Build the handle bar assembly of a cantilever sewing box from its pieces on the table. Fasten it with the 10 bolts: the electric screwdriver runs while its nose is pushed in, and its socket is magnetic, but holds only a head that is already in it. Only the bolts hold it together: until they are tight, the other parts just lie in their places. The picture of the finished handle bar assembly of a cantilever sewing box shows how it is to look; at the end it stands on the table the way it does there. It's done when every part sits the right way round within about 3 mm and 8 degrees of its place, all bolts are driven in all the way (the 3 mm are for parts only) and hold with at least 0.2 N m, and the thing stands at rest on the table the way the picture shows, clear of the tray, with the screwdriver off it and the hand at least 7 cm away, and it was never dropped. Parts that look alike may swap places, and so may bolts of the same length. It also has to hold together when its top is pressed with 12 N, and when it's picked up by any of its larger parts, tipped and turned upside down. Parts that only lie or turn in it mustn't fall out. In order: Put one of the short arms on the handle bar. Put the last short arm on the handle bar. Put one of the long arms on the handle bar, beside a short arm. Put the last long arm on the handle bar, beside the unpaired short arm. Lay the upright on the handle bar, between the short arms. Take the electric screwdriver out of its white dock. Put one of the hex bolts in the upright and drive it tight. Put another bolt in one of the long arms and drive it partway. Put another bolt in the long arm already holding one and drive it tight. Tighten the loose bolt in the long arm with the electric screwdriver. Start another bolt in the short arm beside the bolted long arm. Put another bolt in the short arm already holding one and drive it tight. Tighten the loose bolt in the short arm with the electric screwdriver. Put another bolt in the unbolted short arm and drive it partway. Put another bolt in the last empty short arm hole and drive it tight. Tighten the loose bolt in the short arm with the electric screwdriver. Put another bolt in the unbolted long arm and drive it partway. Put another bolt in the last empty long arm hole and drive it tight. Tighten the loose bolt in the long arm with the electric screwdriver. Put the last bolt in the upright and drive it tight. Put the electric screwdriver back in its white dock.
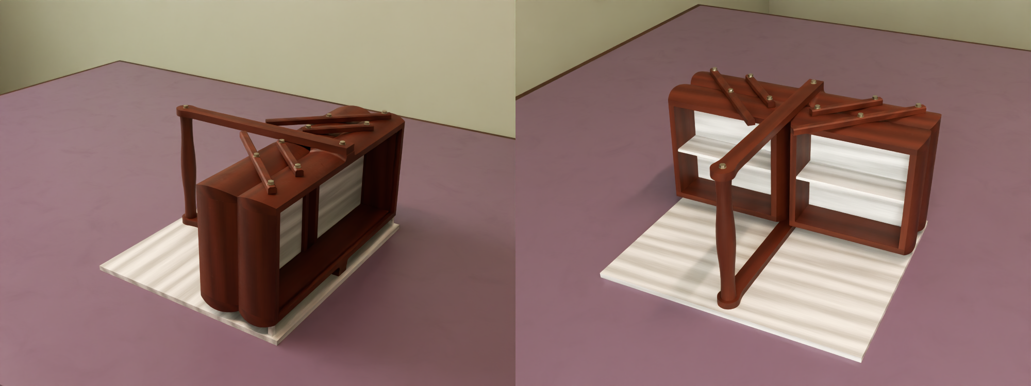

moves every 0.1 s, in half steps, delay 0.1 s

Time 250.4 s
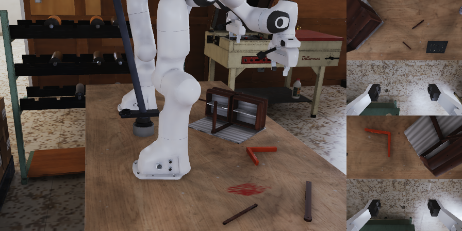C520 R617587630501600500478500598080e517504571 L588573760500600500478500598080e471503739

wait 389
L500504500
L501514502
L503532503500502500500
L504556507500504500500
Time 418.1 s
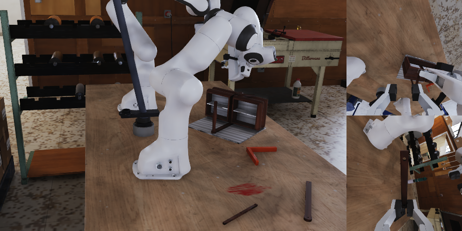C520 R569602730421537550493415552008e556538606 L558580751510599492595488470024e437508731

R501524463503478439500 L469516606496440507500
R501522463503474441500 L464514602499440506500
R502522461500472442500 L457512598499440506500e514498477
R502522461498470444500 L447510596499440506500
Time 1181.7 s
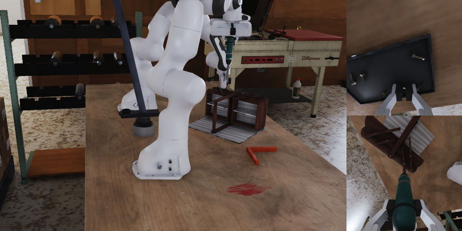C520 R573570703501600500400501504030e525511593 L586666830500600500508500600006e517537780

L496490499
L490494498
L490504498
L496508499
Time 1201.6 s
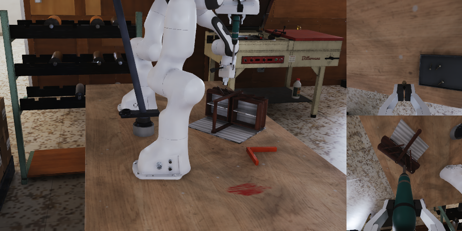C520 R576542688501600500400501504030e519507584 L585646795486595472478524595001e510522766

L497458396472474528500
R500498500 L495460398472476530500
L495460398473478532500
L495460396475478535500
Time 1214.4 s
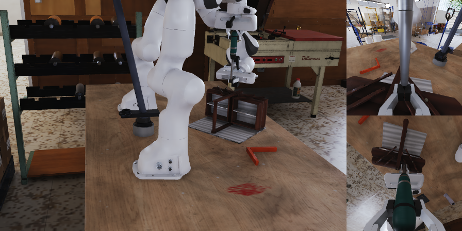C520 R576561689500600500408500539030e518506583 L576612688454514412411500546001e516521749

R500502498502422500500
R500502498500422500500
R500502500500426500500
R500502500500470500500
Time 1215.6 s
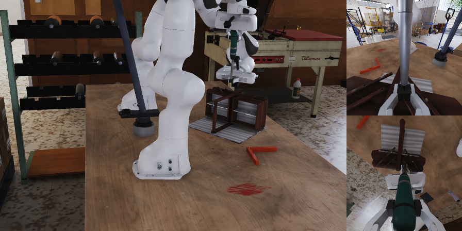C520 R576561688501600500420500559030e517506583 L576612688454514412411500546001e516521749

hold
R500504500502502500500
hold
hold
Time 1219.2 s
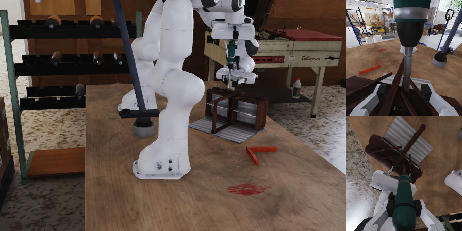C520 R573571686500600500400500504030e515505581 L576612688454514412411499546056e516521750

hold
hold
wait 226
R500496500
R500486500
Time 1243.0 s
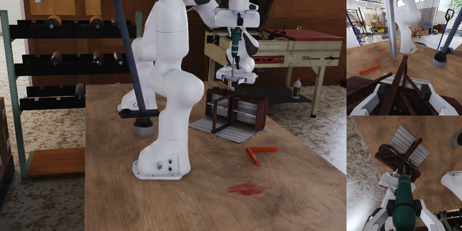C520 R576556674500600501400500503030e508503574 L576612688454514412411499546056e516521750

R524502390
R523502392
R522506398
R520504412
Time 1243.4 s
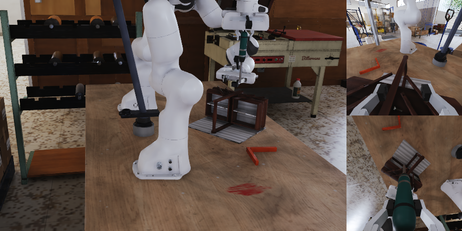C520 R581557651500600501400500503030e497503564 L576612688454514412411499546056e516521750

R516502430
R510500453
R507500473
R502498490
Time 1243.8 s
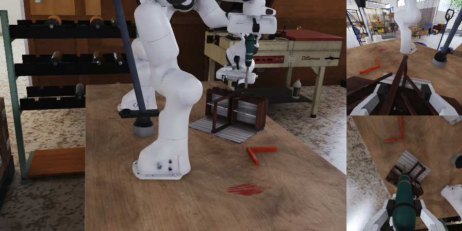C520 R584558636500600501400500504030e491503559 L576612688454514412411499546056e516521750

hold
hold
hold
R500498500
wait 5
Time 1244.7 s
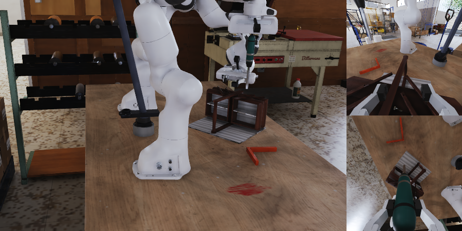C520 R584558634500600500400500504030e491504558 L576612688454514412411499546056e516521750

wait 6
L500492500
L500484500500500498460
L502482500502502482500
L504486499507506465500
L504494499510510451500
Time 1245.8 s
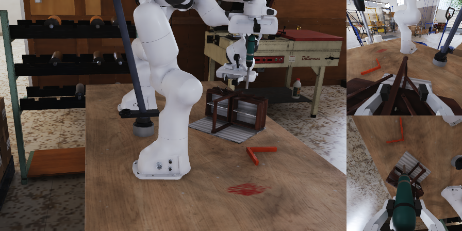C520 R584558634500600500400500504030e491504558 L576610688455517413412503547040e514519749

L504504499514514444500
L504510501515518442500
L504508499517520442500
L502508499517524442500
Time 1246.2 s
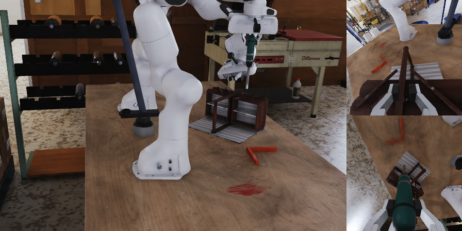C520 R584558634500600500400500504030e491504558 L577610688458541419424532556016e506514744

L502508499518528445500
L504510501520530447500
L504510501519532449500
L504510501520534452500
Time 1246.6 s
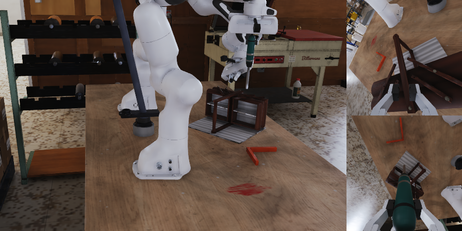C520 R584558634500600500400500504030e491504558 L577612688465566433454550574016e499510739

L502510500522536454500
L502508500523540456500
L502508500525542459500
L503508503528544462500
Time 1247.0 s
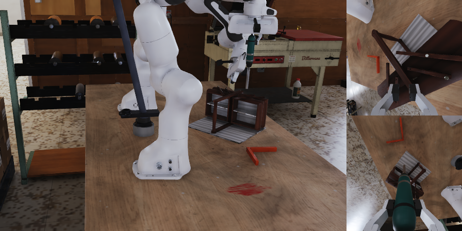C520 R584558634500600500400500504030e491504558 L578614688475585453494547588016e492507735

L503508503528544464500
L503508503529546466500
L501508502530546470500
L501508502531546475500
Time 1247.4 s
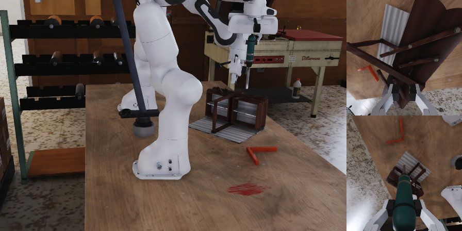C520 R584558634500600500400500504030e491504558 L579616689488597477535526590016e488506732

L502510500530542479500
L500514500522528487500
L500518502510514494500
L500514502
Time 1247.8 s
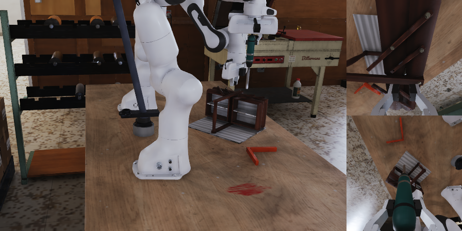C520 R584558634500600500400500504030e491504558 L579618689499600499562501579016e487506730

hold
hold
hold
hold
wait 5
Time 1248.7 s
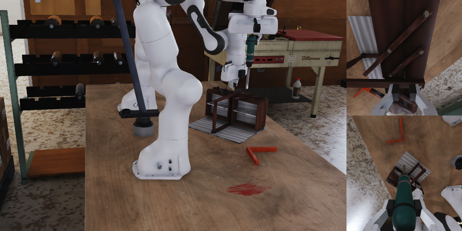C520 R584558634500600500400500504030e491504558 L579620690500600500563500577016e488506730

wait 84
L500502500500500500494
L500506500
L502510499
L502514499500502500500
L502516499
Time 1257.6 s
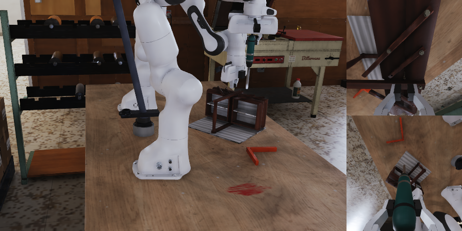C520 R584558634500600500400500504030e491504558 L579621689500600500563500577010e489506730

L502516499500502500500
L502512499
L500506498
L500502498
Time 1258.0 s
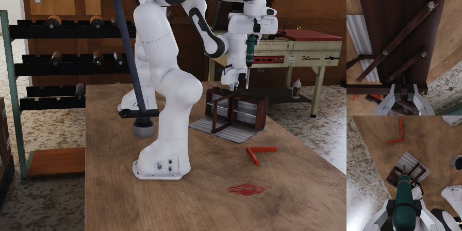C520 R584558634500600500400500504030e491504558 L580624689500600500564500577010e492507731

hold
hold
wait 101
L501500502
hold
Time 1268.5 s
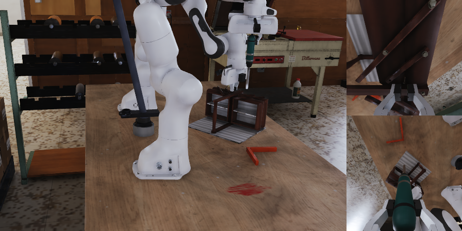C520 R584558634500600500400500504030e491504558 L580624689500600500564500577010e492507731

hold
L500502500
hold
L500502500
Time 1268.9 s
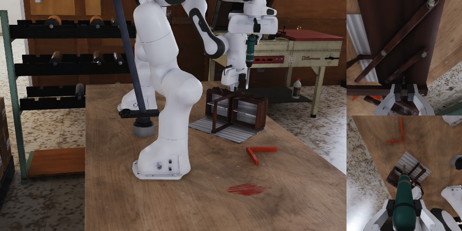C520 R584558634500600500400500504030e491504558 L580625689500600500564500577010e492507731

L500502500
hold
L500504500
hold
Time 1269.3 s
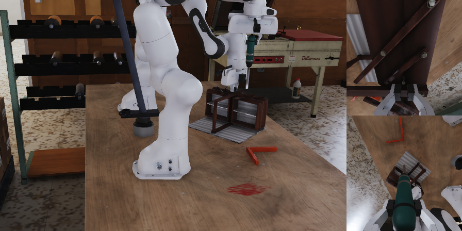C520 R584558634500600500400500504030e491504558 L580625689500600500564500577010e492507731

hold
L500502500
hold
L498504500
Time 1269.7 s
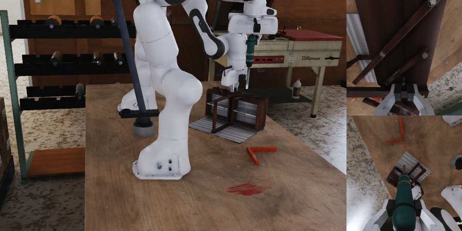C520 R584558634500600500400500504030e491504558 L580626689500600500564500577010e493507731

hold
L500502500
L500502500
L500502500
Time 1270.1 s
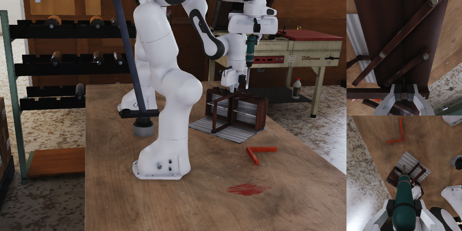C520 R584558634500600500400500504030e491504558 L580626689500600500564500577010e493508731

hold
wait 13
L500502500
hold
L500502500
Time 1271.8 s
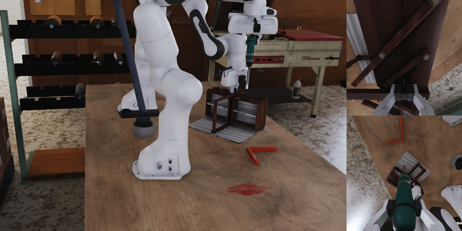C520 R584558634500600500400500504030e491504558 L580626689500600500564500577010e493508731

L500502500
hold
L500502500
L500502500
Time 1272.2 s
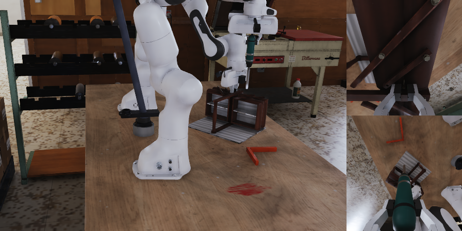C520 R584558634500600500400500504030e491504558 L580627689500600500564500577010e494508731

L500502500
L500502500
hold
hold
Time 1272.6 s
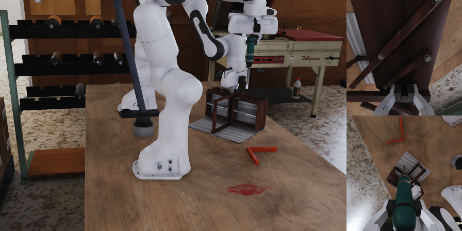C520 R584558634500600500400500504030e491504558 L580627689500600500564500577010e494508731

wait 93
L500502500
hold
hold
hold
hold
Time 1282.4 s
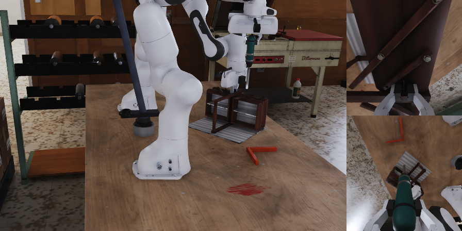C520 R584558634500600500400500504030e491504558 L580627689500600500564500577010e494508731

hold
hold
hold
hold
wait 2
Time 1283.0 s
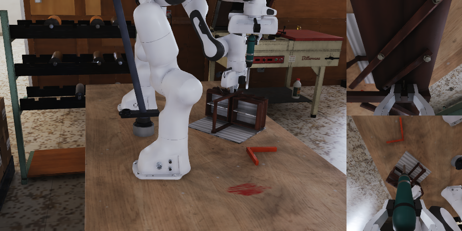C520 R584558634500600500400500504030e491504558 L580627689500600500564500577010e494508731

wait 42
L500500500
hold
hold
L500500500500500500497
hold
hold
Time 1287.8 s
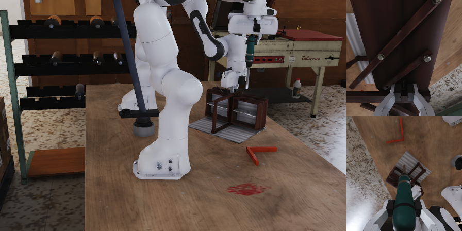C520 R584558634500600500400500504030e491504558 L580627689500600500564500577010e494508731

hold
hold
hold
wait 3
Le498500491
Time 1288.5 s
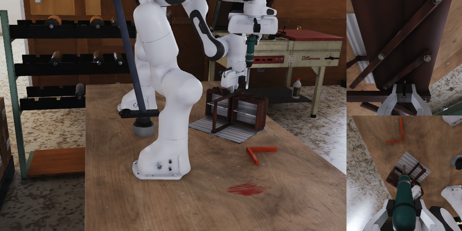C520 R584558634500600500400500504030e491504558 L580627689500600500564500577004e494508731

hold
L500500500500500500497
hold
hold
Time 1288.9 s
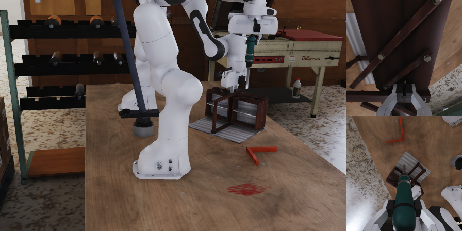C520 R584558634500600500400500504030e491504558 L580627689500600500564500577004e493508730

L500500500502500500515
L500504500500500500507
hold
L500502500
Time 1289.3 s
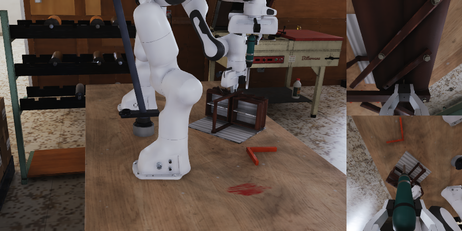C520 R584558634500600500400500504030e491504558 L580627689500600500564500577006e493508730

hold
hold
hold
hold
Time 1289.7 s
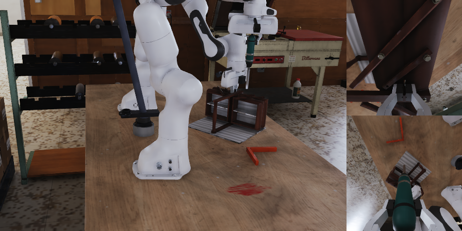C520 R584558634500600500400500504030e491504558 L580627689500600500564500577004e493508730

hold
hold
hold
hold
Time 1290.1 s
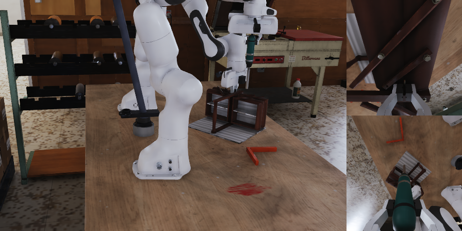C520 R584558634500600500400500504030e491504558 L580627689500600500564500577004e493508730

hold
hold
hold
hold
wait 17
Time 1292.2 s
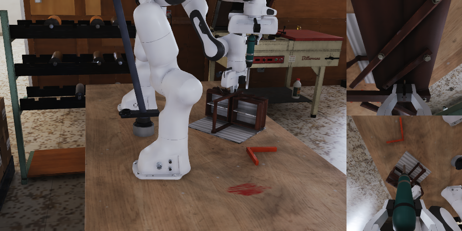C520 R584558634500600500400500504030e491504558 L580627689500600500564500577004e493508730

hold
hold
hold
hold
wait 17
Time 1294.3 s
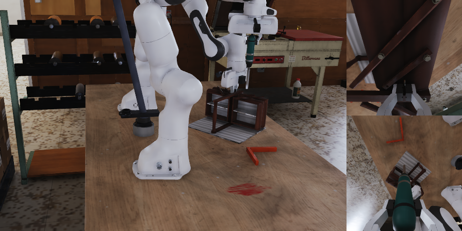C520 R584558634500600500400500504030e491504558 L580627689500600500564500577004e493508730

hold
hold
hold
hold
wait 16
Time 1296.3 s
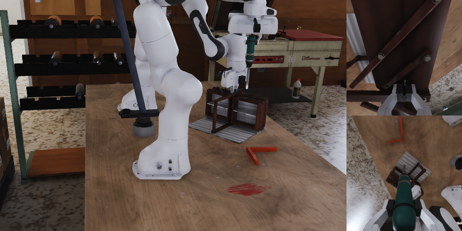C520 R584558634500600500400500504030e491504558 L580627689500600500564500577004e493508730

hold
hold
hold
hold
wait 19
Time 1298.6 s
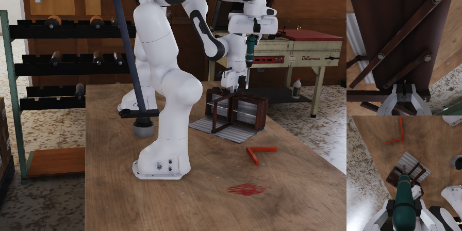C520 R584558634500600500400500504030e491504558 L580627689500600500564500577004e493508730

hold
hold
hold
hold
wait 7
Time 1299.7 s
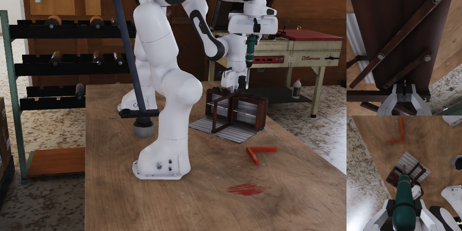C520 R584558634500600500400500504030e491504558 L580627689500600500564500577004e493508730

hold
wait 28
L500500500
L500498500
hold
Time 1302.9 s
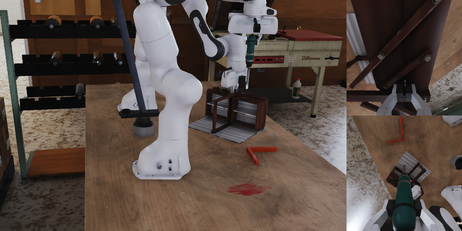C520 R584558634500600500400500504030e491504558 L580627689500600500564500577004e493508730

L500496500
hold
hold
L500500500500500500505
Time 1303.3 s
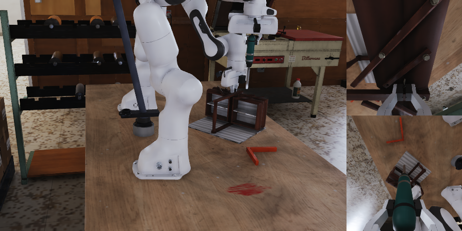C520 R584558634500600500400500504030e491504558 L580627689500600500564500577004e493508730

hold
hold
hold
L498500501
hold
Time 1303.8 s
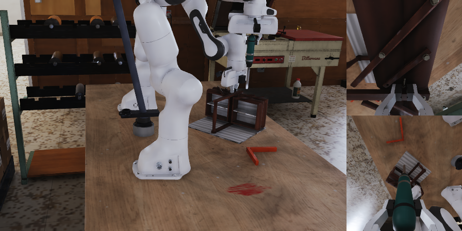C520 R584558634500600500400500504030e491504558 L580627689500600500564500577008e493508730

L497500503
L497500503
L498500501
L498500501
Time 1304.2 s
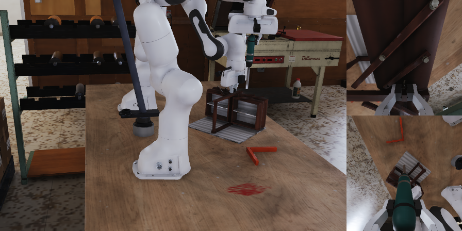C520 R584558634500600500400500504030e491504558 L580627690500600500564500577008e492507730

L496500501
hold
hold
hold
